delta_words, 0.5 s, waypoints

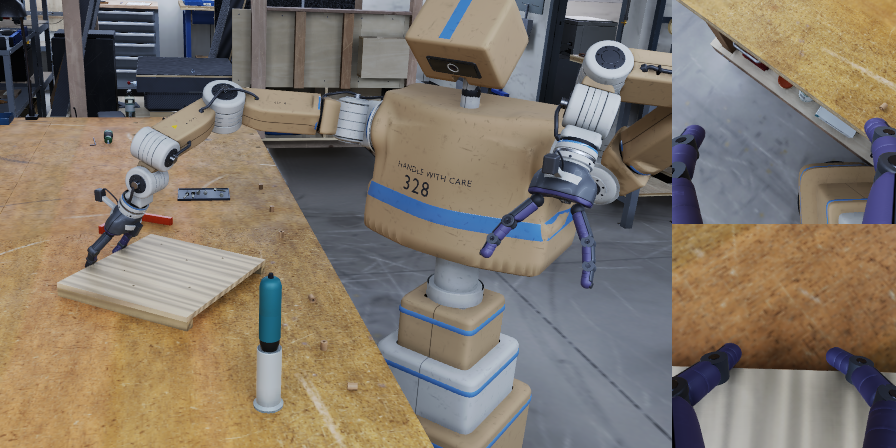R -480 651 1458, -49 84 21, 40 0 92, 69, tips 0 -43 146, 0 43 147. L 303 395 929, -32 85 -42, -80 0 60, 126, tips 0 75 146, 0 -74 147. Base. Camera 1440, 2 35 94, 100 -5 0

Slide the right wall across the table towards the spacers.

R right 26 down 1 near 12 tipaway 0 open 2t500500500i500500500 L right 1 near 1 tipright 1 B500500500
